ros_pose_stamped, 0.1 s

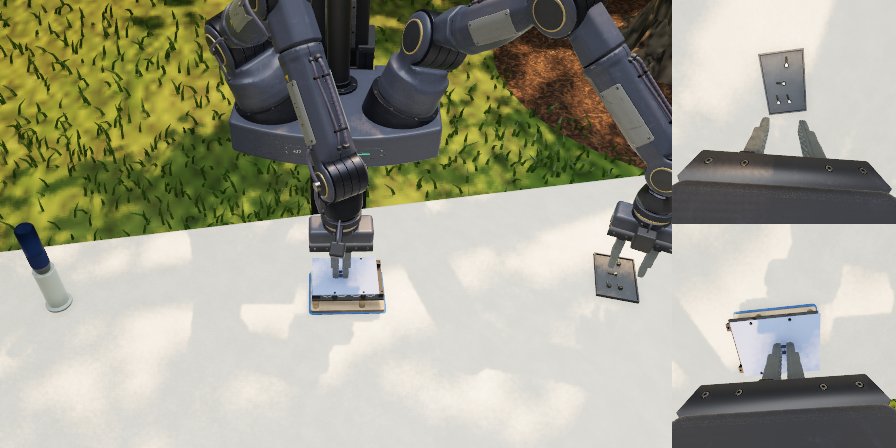R 468 30 63, 0 0 -100, 7 -100 0, 7. L 447 553 86, 0 0 -100, 39 92 0, 41. Base. Camera 1233 56 920, -72 -3 -69, -5 100 0
right_pose: {position: {x: 0.4681, y: 0.0297, z: 0.0630}, orientation: {x: -0.999, y: -0.033, z: -0.001, w: 0.002}}
right_gripper: {position: 0.0068}
left_pose: {position: {x: 0.4472, y: 0.5527, z: 0.0864}, orientation: {x: 0.200, y: 0.980, z: 0.002, w: 0.000}}
left_gripper: {position: 0.0405}
base: {forward: 0.0000, left: 0.0000, turn_left: 0.000}

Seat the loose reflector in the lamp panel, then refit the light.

right_pose: {position: {x: 0.4675, y: 0.0280, z: 0.0618}, orientation: {x: -0.999, y: -0.032, z: 0.000, w: 0.003}}
right_gripper: {position: 0.0000}
left_pose: {position: {x: 0.4473, y: 0.5528, z: 0.0862}, orientation: {x: 0.200, y: 0.980, z: 0.002, w: 0.000}}
base: {forward: 0.0000, left: -0.0001, turn_left: 0.000}
